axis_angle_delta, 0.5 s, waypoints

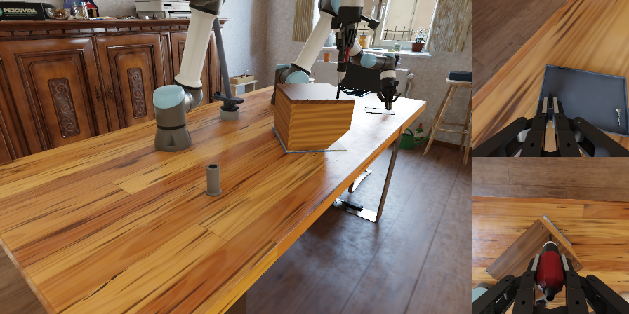R 569 -49 361, 1 0 -100, 3 -100 0, 30. L 584 678 30, 32 -43 -84, -80 -59 0, 6. Camera 989 -1130 489, -58 69 -43, 76 64 1

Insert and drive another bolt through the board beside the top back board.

right position: 1.6 -8.3 4.8; rotation: 0.01 0.00 1.00 0.9; gripper: 2.0
left position: 0.4 -13.3 6.2; rotation: -0.26 0.67 0.69 24.7; gripper: 0.0
